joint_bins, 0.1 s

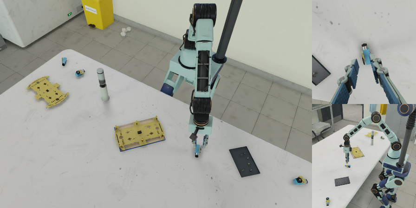R joints -23 35 6 97 6 47 5, 475 276 848, -5 13 -99, 32 -94 -14, 30. Torso joints 280. Base. Camera 1087 371 1830, -55 -31 -77, -52 85 3

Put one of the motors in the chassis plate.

128 130 128 127 128 127 128 55 128 128 128 128
